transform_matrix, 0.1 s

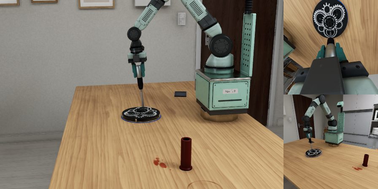R 411 -129 220, -10 0 -100, 96 -26 -9, 34. Camera 613 1656 594, -11 -96 -26, -99 12 -2
matrix: 0.255 0.962 -0.098 0.411 0.967 -0.257 -0.002 -0.129 -0.027 -0.094 -0.995 0.220; gripper: 0.034

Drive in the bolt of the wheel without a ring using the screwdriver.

matrix: 0.255 0.962 -0.098 0.411 0.966 -0.257 -0.002 -0.128 -0.027 -0.094 -0.995 0.218; gripper: 0.000
